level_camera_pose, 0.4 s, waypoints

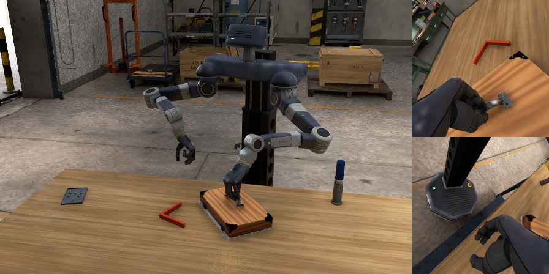R -124 847 1908, -34 94 -10, 94 35 5, 28, tips 15 25 124, 24 68 126, 6 68 125, -10 40 66, -21 39 59. L 111 855 1563, 13 99 -2, 89 -10 45, 1, tips 15 -36 124, 21 -53 126, 4 -52 125, -13 -60 121, -28 -48 109. Base. Camera 946, 0 35 93, 100 1 0
R469712727466594490594535505028t500500500i500500500m500500500r500500500l500500500 L528714641513599498589490545001t500500500i500500500m500500500r500500500l500500500 B500500500

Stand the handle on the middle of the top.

R469712727466593490594535505028i500501500 L527715640519598506588480544000t501496499i499503499
